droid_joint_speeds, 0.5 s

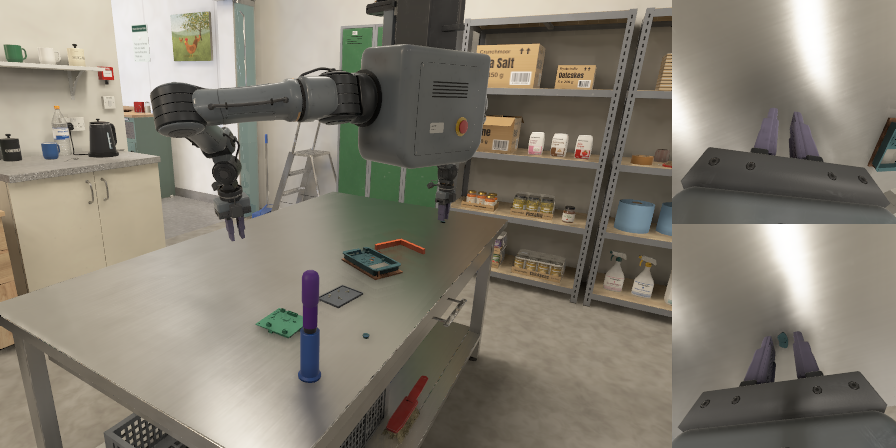R joints 74 60 -127 45 -43 27 -102, 408 -688 27, 0 0 -100, 19 -98 0, 28. L joints 77 76 -99 119 -60 -11 -61, 382 341 142, 13 -16 -98, -17 -98 13, 20. Torso joints 463. Base. Camera -763 881 561, 74 -60 -29, -62 -78 3

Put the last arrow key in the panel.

[-0.02, 0.00, 0.01, 0.00, 0.01, 0.00, 0.01, 0.70, 0.00, 0.00, 0.00, 0.00, 0.00, 0.00, 0.00, 0.79, 0.000, 0.000, 0.000, 0.000]
